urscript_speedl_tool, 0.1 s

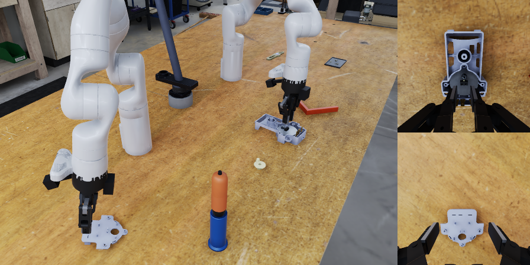R -269 619 575, -19 98 -2, -11 0 99, 85. L 300 612 1010, 0 100 0, 66 0 75, 24. Camera 692, -1 56 83, 100 1 0

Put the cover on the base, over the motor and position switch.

speedl(in_tool([0.005, 0.001, 0.031, 0.00, 0.00, 0.00]), a=5) # right
rq_move(1) # right
speedl(in_tool([0.000, 0.000, 0.000, 0.00, 0.00, 0.00]), a=5) # left
rq_move(183) # left
